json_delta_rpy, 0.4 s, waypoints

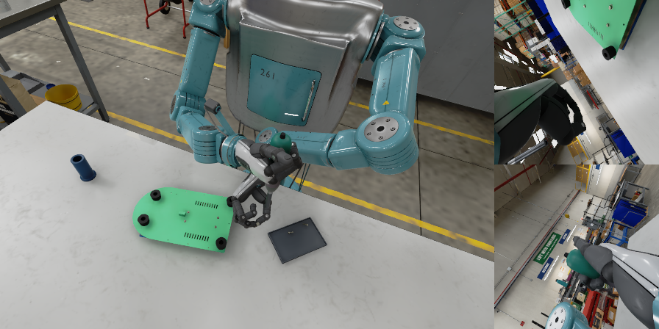R 467 136 1184, -42 80 43, 88 47 -1, 0, tips 64 97 78, 21 30 75, 5 29 61. L 511 82 929, 72 64 -26, -66 75 -1, 0, tips 18 -38 106, 19 -51 108, 7 -44 70. Base. Camera 790 129 1490, -61 -19 -77, -38 92 7

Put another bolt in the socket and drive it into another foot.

{"right": {"position": {"x": 0.2, "y": -0.2, "z": -0.1}, "rotation": {"roll": 0.0, "pitch": -0.4, "yaw": 0.0}, "thumb": {"thumb_x": 0.4, "thumb_y": -0.5, "thumb_z": 2.1}, "index": {"index_x": 1.1, "index_y": 2.6, "index_z": -10.1}, "middle": {"middle_x": 0.6, "middle_y": 5.2, "middle_z": -4.4}}, "left": {"position": {"x": 2.4, "y": -7.0, "z": 4.9}, "rotation": {"roll": 2.6, "pitch": -1.9, "yaw": -1.0}, "thumb": {"thumb_x": 0.0, "thumb_y": -1.3, "thumb_z": -0.7}, "index": {"index_x": 0.3, "index_y": 1.1, "index_z": -0.5}, "middle": {"middle_x": -0.1, "middle_y": 0.1, "middle_z": 0.7}}}
